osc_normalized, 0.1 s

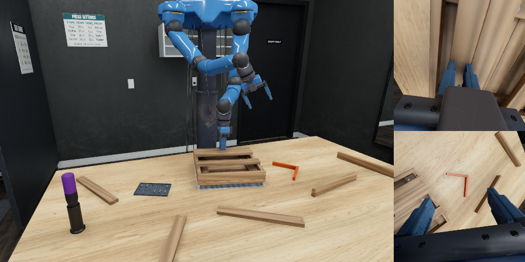R 551 254 1116, -13 48 -87, 18 87 46, 94. L 519 81 863, 0 -1 -100, 99 12 0, 18. Base. Camera 1687 -13 1317, -95 -3 -30, -3 100 -1

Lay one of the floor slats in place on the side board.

[0.000, 0.000, 0.000, 0.000, 0.000, 0.000, -1.00, 0.001, -0.001, 0.004, 0.000, 0.000, 0.000, 0.63, 0.000, 0.000, 0.000]
